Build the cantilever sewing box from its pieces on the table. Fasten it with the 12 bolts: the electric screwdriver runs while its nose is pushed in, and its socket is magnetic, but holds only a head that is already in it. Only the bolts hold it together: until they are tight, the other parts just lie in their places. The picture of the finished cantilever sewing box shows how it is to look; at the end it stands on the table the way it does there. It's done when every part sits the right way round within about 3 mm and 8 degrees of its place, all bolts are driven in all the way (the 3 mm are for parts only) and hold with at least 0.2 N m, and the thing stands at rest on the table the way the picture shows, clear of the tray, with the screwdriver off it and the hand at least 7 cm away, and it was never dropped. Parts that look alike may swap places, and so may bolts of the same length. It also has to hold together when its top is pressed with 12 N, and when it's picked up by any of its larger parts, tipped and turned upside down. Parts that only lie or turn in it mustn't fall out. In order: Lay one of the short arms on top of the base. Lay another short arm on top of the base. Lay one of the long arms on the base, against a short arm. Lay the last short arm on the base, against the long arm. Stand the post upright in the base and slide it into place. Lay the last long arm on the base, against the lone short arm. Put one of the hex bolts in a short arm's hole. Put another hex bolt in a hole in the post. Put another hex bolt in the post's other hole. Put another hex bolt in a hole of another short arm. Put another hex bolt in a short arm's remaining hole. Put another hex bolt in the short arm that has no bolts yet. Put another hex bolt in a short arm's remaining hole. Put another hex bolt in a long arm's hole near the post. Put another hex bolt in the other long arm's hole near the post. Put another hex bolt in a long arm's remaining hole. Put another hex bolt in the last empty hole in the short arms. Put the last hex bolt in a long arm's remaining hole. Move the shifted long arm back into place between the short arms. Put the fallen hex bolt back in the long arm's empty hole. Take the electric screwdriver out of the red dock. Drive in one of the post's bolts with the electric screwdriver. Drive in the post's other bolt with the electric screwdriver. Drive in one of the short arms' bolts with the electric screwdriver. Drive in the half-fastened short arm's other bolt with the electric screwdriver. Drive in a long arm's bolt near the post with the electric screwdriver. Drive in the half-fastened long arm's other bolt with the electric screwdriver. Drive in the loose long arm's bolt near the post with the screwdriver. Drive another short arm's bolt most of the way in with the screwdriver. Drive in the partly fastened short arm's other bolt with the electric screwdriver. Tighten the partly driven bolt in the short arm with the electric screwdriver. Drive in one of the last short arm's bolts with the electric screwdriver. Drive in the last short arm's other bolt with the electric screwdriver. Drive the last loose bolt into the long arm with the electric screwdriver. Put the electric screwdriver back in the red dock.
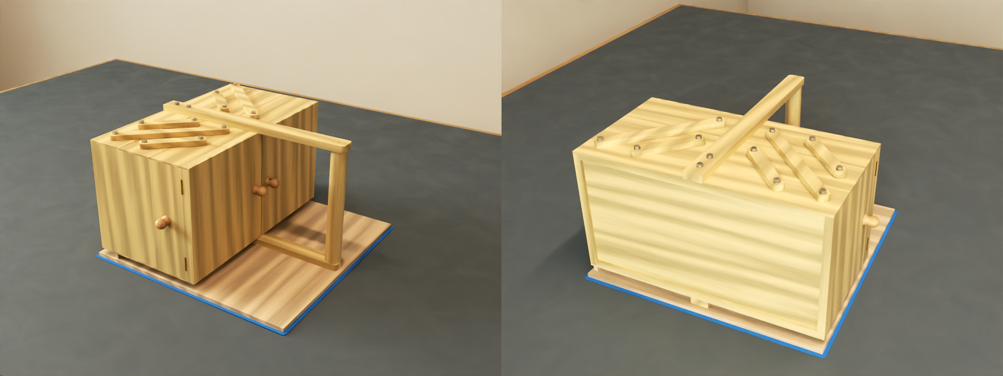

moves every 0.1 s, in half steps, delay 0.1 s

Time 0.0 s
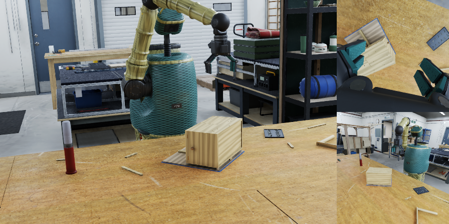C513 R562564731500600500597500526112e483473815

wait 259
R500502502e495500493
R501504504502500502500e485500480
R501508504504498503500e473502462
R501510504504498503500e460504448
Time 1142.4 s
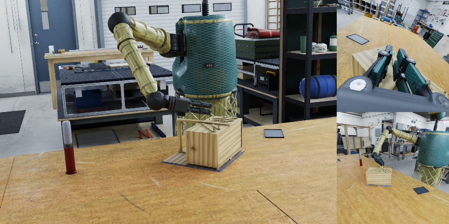C513 R541599696597524508509495401018e442503767

R505480491497500536500
R503480490497500540514
R504478488499500540500
R506476489499500540515
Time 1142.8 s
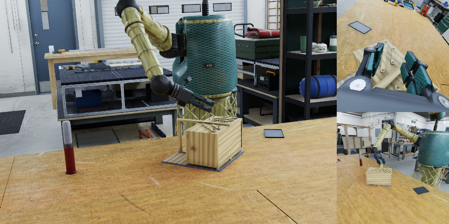C513 R541595694587549507510496401050e454485768

R506480489499500540500
R506480489499500538515
R508480487497502538500
R508478487497502540515
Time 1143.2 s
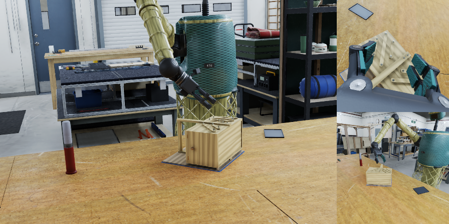C513 R542590691570571506511498401082e473468771

R508478489499500540500
R506480489499500540511
R506480489497502540500
R506480489497502540505
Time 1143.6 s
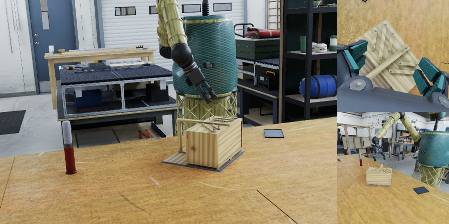C513 R543586689547588504510500400107e498457775

R505480491497500540500
R506482489499500538500
R506482489499502536500
R505484491498502534500e596506521
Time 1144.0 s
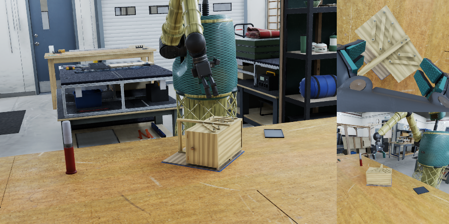C513 R544581686521598502509500400112e524453781

R505486495498500530500e560504516
R501488496499500522500e531504508
R501494496500500514500e514502504
R501496496499500508500
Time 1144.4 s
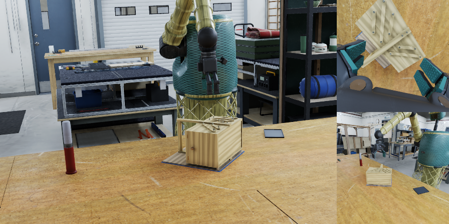C513 R544578685503600501508501400112e538454784

R502498498499500504500e502500500
hold
hold
hold
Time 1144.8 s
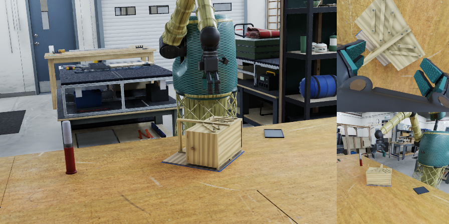C513 R544578684500600501508501400112e539454784

hold
hold
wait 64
R492500503e490496501
R481498506500500500490e476490501
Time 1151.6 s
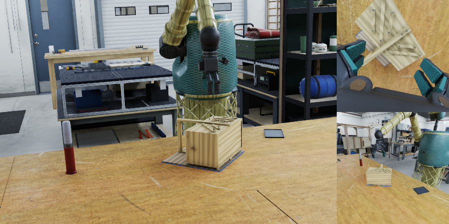C513 R544578684500600501508501400112e539454784

R464498509
R448498513500500500484
R429498519
R414498523500500500490
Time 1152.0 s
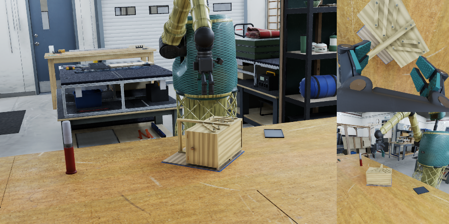C513 R537578686500600501508501400091e533451784

R404500526e440478508
R402500525500500502490
R406502524
R412502527500500500491
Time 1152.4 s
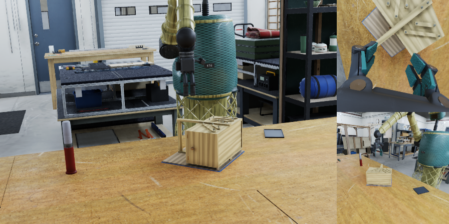C513 R517578691500600500508500400069e521447786

R420500526
R429496521
R446496513
R465498507502500502500
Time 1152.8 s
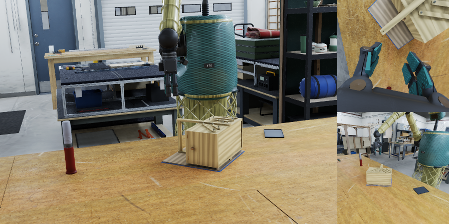C513 R500578696501600500508500400059e510443788

R481500504
hold
hold
hold
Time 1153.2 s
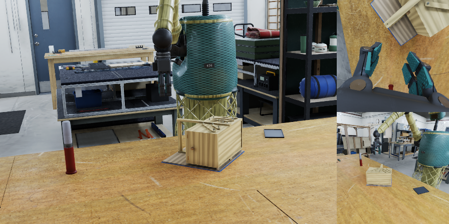C513 R495578697500600501508501400059e508443789

hold
hold
hold
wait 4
B500500498
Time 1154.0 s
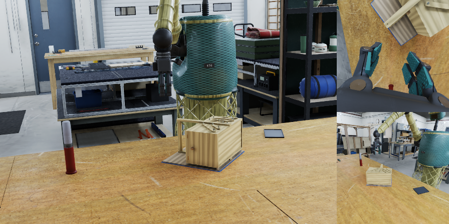C513 R495578697500600501508501400059e508443789

R492500503 B500500493
R479498509500504500500e479494503 B500500485
R464498515500506500500 B500500477
R453500518500506500500 B500500469
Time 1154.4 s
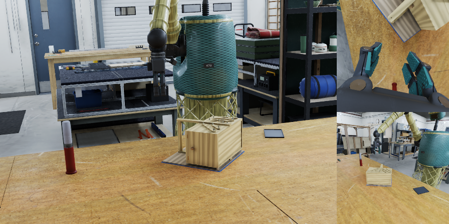C513 R486578700500600501503501400059e504443790

R451500520500506500500 B500500461
R453498522498508500500 B500500453
R456498525498508500500 B500500447
R460498527500506500500 B500500441
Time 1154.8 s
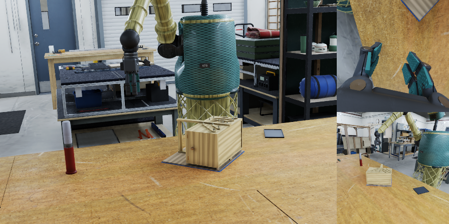C513 R453578716500600500486500401059e488441799

R464500526500506500500 B500500435
R469500524500506500500 B500500430
R473498525500506500500 B500500426
R477498523 B500500422
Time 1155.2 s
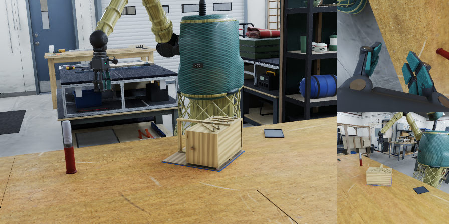C513 R414578747500600500462501407059e468440818

R481500522500504500500 B500500419
R487500519 B500500417
R492498513 B500500416
R495498509500502502500 B500500415
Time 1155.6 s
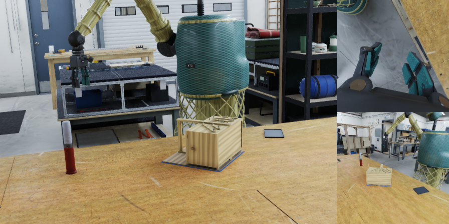C513 R380578791501600500439501421059e450439844

R497498506 B500500416
B500500417
R503498496 B500500419
R505498493502498500500 B500500422
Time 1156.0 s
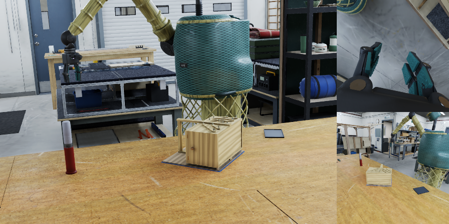C513 R360578840500600500421500439059e442439873

R506498485 B500500425
R505498478500498500500 B500500429
R503500474500496500500 B500500434
R504500470500496500500 B500500440
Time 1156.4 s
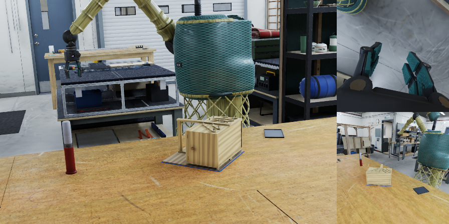C513 R354578881501600500410501456059e441439898

R503500464500496500500 B500500446
R501500460500494500500 B500500453
R502500458500494500500 B500500460
R500500456500494500500 B500500467
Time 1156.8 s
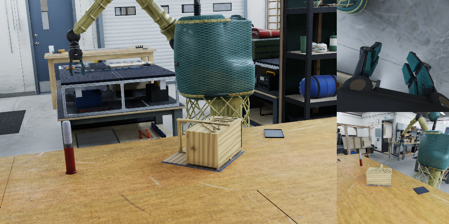C513 R354578906501600500406501467059e443440914

R498498451500494500500 B500500475
R497498447500492500500 B500500483
R497500445500492500500 B500500491
R497500445500492500500 B504500498
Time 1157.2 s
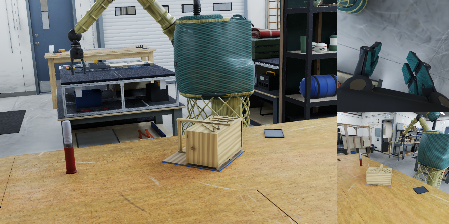C513 R354578909501600500405501468059e445441918

R496500453500494500500e500506482 B513500500
R494502467 B526500500
R494506481500498500500 B538500501
B548500501
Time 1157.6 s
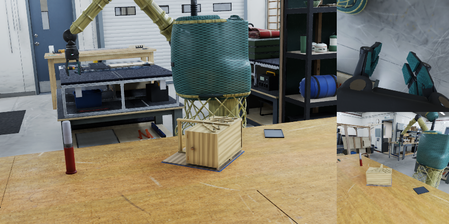C513 R347577899500600500406500465059e439443913

B554500500
B557500500
B557500500
B553500499
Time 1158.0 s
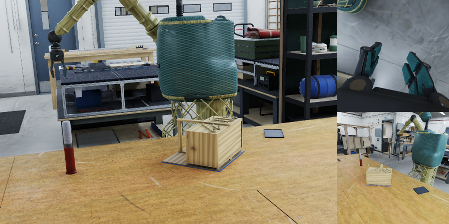C513 R324578892500600500406500465059e418443906

B544500499
B534500500
B522500500
B509500501
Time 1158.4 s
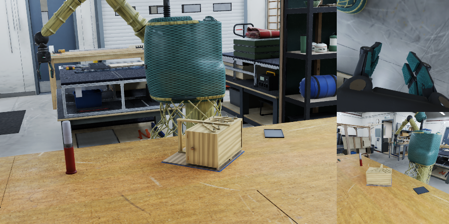C513 R307578888501600500406501465059e400443901

R504496497 B501500505
R504496482500498500500 B499500512
R501498464500494500500 B500500521
R498502451500494500500 B500500529
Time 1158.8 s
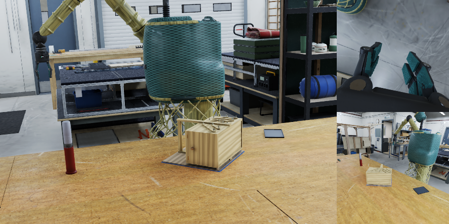C513 R307577880501600500408501461059e397443898

R501500448500494500500 B499500536
R507498450500492500500 B499500543
R509496451502492500500 B499500550
R507500450500494500500 B500500557
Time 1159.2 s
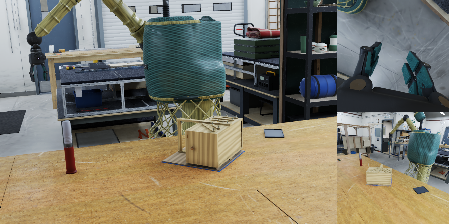C513 R309577847501600500416501446059e397445881

R508502453500494500500 B500500563
R511500459500494500500 B500500568
R515498466500494502500 B500500572
R514498470 B500500576
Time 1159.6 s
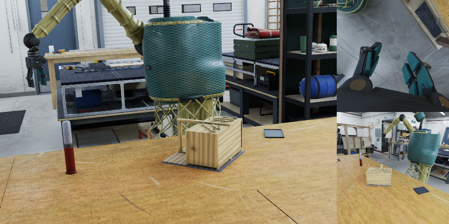C513 R322578799501600501430501428059e401446855

R514500472500496500500 B500500580
R513500476500496500500 B500500582
R512500483500496500500 B500500584
R509498491 B500500585
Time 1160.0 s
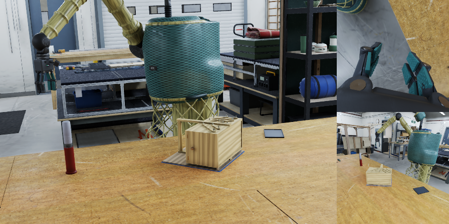C513 R351578751500600501452501412059e412447827

R507498493 B500500585
B500500584
R500500502 B500500582
R495498505 B500500580
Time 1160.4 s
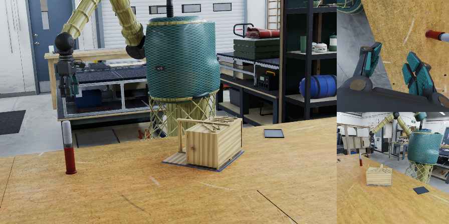C513 R389578714500600501476501403059e429448802

R491498509e487496508 B500500577
R487498508498502500500 B500500574
R483500510500504500500 B500500569
R478500513500504500500 B500500564
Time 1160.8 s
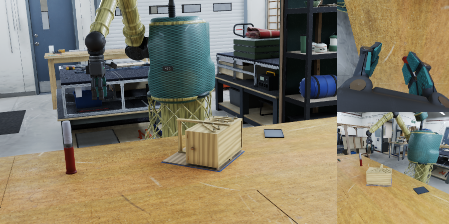C513 R427578692500600500498500400059e447447786

R474500515500504500500 B500500558
R468498514500506500500 B500500552
R462498513500506500500 B500500545
R460500513500506500500 B500500538
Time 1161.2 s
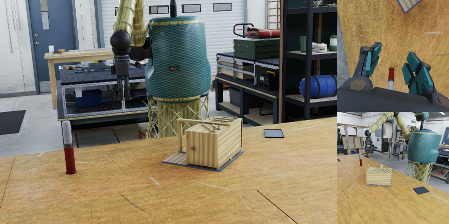C513 R453578682499600501511501401059e462446777

R458500515500506500500 B500500531
R454500514500506500500 B500500523
R452498514500506500500 B500500515
R450498514500508500500 B500500507
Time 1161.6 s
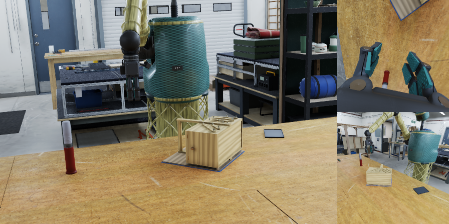C513 R461578680499600501515501401059e468445773

R450500514500508500500
R458500513500506500500
R475500509
R487498504500502500500
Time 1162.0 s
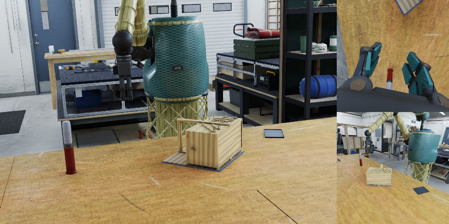C513 R452578682500600501511501401059e464443774

hold
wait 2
R500500500
hold
hold
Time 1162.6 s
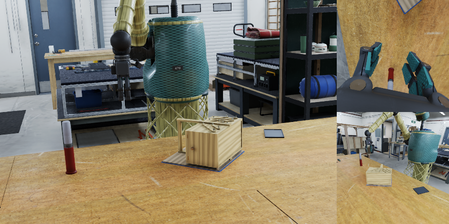C513 R451578683500600501510501400059e463443774

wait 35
R502496500
R502492500
R498486500500496500500
R492484497500492500500
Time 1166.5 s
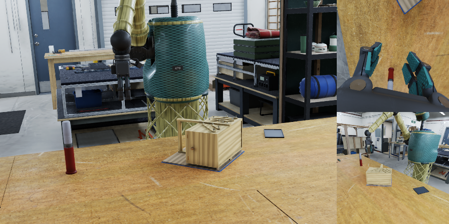C513 R451577683500600501510501401059e463443774

R487484494500486500500
R483486494500480500500
R475492491500474500500
R469500490500468500500
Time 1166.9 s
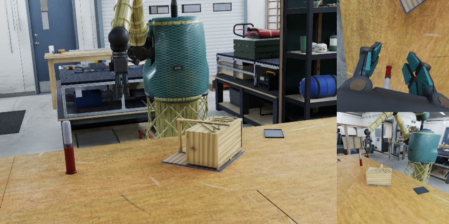C513 R449574682500600501520501402059e459442775

R465508489500464500500
R463512487500464500500
R465512487500464500500
R467510488500462500500
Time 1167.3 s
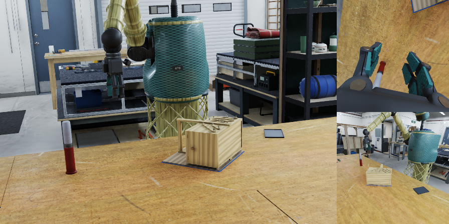C513 R441575679500600501544501410059e449444774

R467508488500462500500
R469508488498464500500
R469510490498464500500
R467510490500464500500
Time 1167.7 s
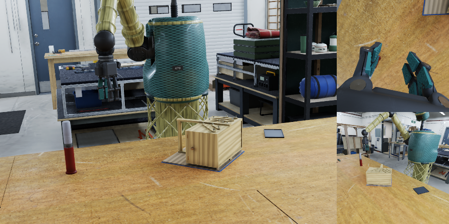C513 R434577676500600501567501426059e439447772

R467508490500462500500
R467506490500462500500
R465506491500464500500e446518499
R465508489500464500500
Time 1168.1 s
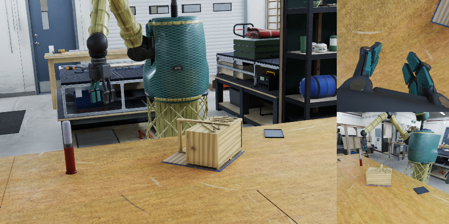C513 R427579674500600501585501447059e429450771

R465508489500464500500
R465510489500462500500
R465508487498462500500
R465508487498464500500
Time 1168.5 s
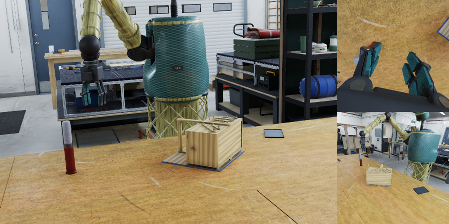C513 R419581672500600501596500473059e418455770

R467508488500464500500
R469508488500464500500
R471508490500464500500
R467506494500462500500
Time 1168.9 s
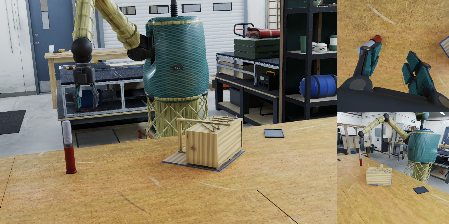C513 R412583669500600501600500500059e409460770

R467504492498462500500
R465506487498464500500
R465508487500464502500
R467508488500464500500e464530499
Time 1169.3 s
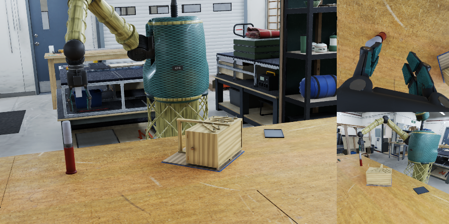C513 R405584667500600500596500528059e401465770

R469506488500462500500
R467508490500462500500
R469510490498466500500
R473510490498470500500
